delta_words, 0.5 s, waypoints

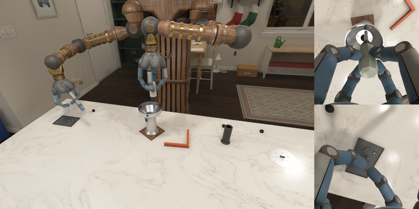R -584 546 907, 3 100 -2, -58 1 -81, 9, tips 0 -14 162, 146 0 158, 0 14 162, -146 0 157. L -39 377 775, -2 100 -4, 98 2 -18, 27, tips 0 22 177, 19 -6 175, -9 -24 177, -26 6 178. Base. Camera 1434, -2 53 85, 100 5 0

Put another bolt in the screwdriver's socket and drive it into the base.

R left 23 down 65 away 1 tipaway 1 tipleft 2 open 1t500501500i499500500m500500500r501500500 L left 1 down 7 tipaway 0 close 15t500479488i475507483m510531481r533494480 B500500500
